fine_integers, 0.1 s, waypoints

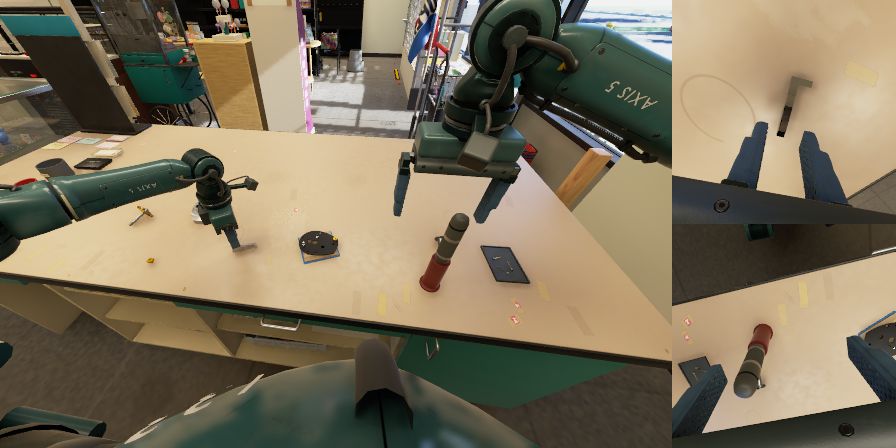R 403 -105 275, 0 0 -100, 0 100 0, 110. L 493 333 51, -1 0 -100, -82 -57 1, 30. Base. Camera 111 11 506, 72 10 -69, 14 -99 0
40284,-10513,27467,29,-31398,21,11000,49282,33262,5143,27817,-14462,-113,3029,0,0,0

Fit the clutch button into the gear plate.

40284,-10515,27465,29,-31398,20,11000,49282,33262,4943,27618,-14359,-366,2529,0,0,0
